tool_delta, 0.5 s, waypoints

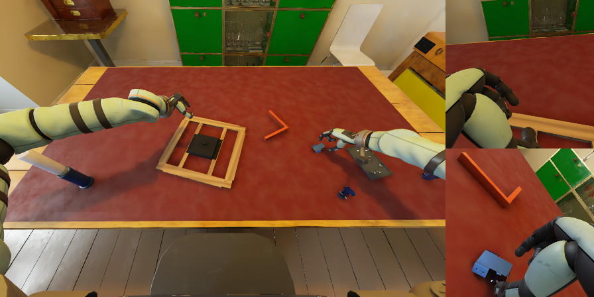R 418 497 346, -8 98 16, -47 -18 87, 24, tips 13 14 104, 13 64 105, 5 36 62. L -118 393 428, 61 77 19, 33 -3 -94, 20, tips 14 -16 90, 14 -62 91, 5 -37 62. Base. Head 0 46. Camera 539, 0 84 55, 100 0 0

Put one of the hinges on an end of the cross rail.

R500501521501499501500t500500500i500500500m500500500 L500500500500500500501t500500500i500500500m500500500 B500500500 E499500
